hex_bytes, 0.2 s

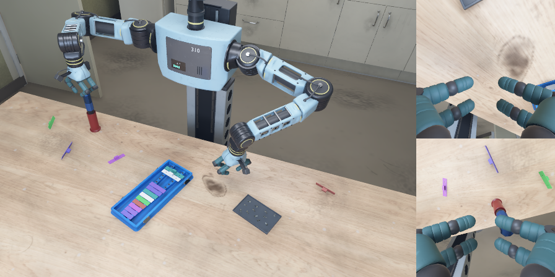R -471 755 1086, 1 100 -1, -81 1 59, 23, tips 19 -20 109, 19 19 109, -19 20 109, -19 -19 109. L 108 924 855, -10 97 21, -90 0 -44, 30, tips 19 23 109, 19 -23 109, -19 -23 109, -19 23 109. Base. Camera 987, 2 67 74, 100 -3 0

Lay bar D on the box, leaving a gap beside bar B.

800800800800800800CA180080080080080080080080080080080080098E66B7A77217CE503BB7800800800800800800800800800800800800800800800
